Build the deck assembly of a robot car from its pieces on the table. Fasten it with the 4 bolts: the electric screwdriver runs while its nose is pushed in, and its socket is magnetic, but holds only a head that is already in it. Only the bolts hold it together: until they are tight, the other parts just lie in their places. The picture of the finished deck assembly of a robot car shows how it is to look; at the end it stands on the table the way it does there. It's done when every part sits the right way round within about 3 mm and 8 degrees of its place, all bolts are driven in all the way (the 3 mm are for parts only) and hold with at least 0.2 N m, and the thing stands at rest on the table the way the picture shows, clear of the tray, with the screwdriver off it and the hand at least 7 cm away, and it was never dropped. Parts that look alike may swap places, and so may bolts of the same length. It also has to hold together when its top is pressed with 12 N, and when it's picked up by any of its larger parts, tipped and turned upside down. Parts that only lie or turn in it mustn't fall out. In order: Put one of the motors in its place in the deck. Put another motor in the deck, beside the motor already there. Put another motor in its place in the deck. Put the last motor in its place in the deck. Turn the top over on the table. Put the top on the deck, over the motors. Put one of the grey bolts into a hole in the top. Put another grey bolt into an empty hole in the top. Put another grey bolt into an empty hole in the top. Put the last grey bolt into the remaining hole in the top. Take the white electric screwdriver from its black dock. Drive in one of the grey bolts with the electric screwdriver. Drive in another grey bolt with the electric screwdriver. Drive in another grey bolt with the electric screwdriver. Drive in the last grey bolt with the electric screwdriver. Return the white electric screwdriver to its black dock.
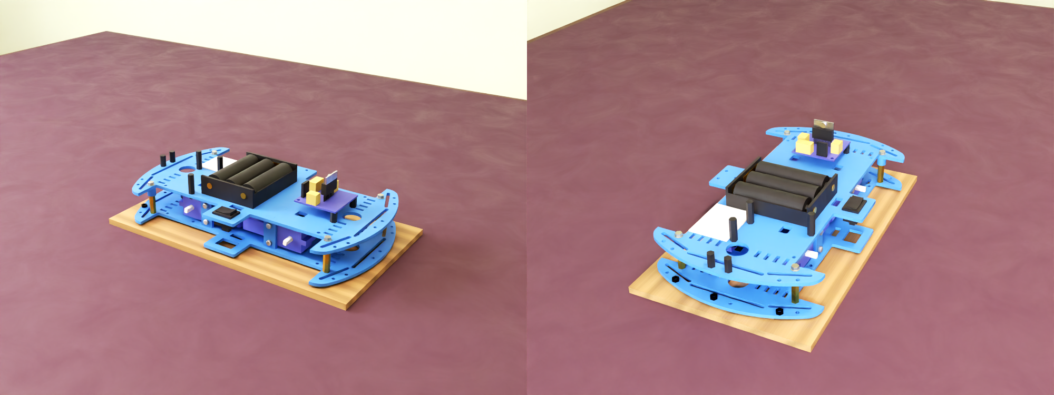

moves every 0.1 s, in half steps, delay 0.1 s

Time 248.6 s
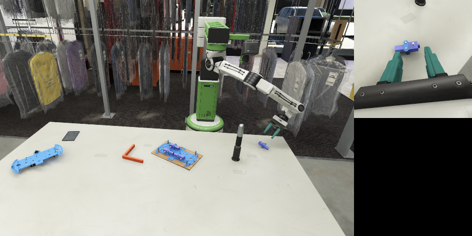C527 R652685548432556452430469564045e625604581

R492518493
R497510497
hold
hold
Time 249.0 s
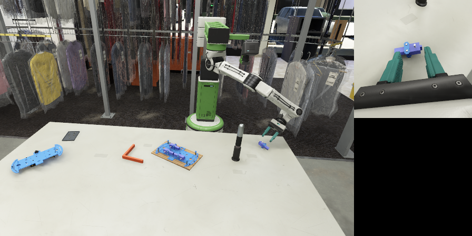C527 R650688547432555451430470565045e625606581

hold
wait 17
R498502499
R496504499
R495508496
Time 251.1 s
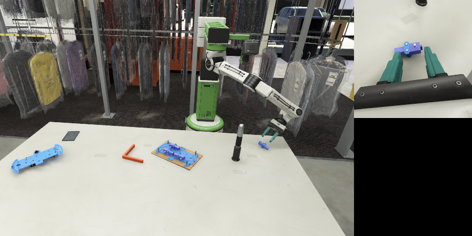C527 R650689546432555451430470564045e624606581

R492512493
R488516490
R487518488
R486516490
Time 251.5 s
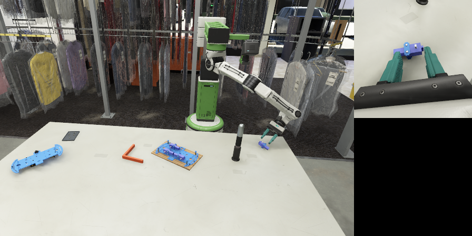C527 R648692544432555451430470564045e623608581

R486512492
R488508492
R494506494
R497502497
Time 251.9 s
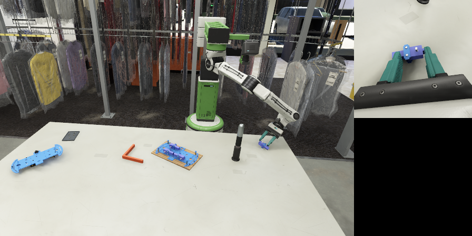C527 R646694543432555452430470565045e622610580

R498500499
R498500499499500502480
hold
hold
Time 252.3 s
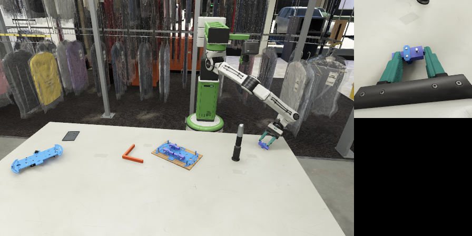C527 R645694542432555451430470565045e622610580

hold
hold
hold
hold
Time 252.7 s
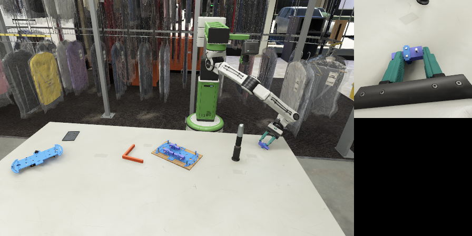C527 R645694542432554451430470565038e622610580

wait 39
R500498500
R500492500
R500484500
R498474501502498499500
